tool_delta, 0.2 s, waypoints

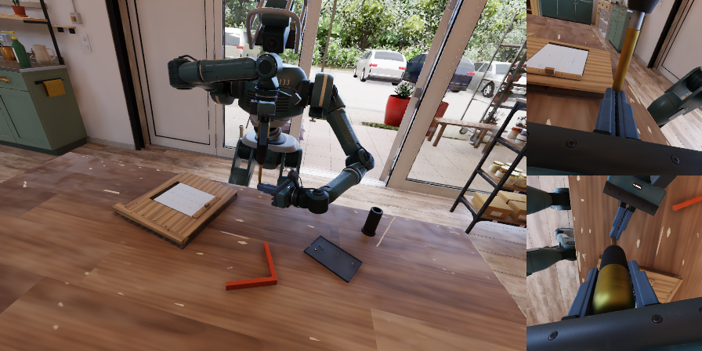R 22 282 706, 0 100 0, 4 0 -100, 36. L 32 462 700, -83 17 54, 55 0 84, 2. Base. Camera 563, 4 51 86, 100 -8 0

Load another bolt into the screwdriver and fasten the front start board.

R500499500500500530464 L502499500500500500498 B500500500
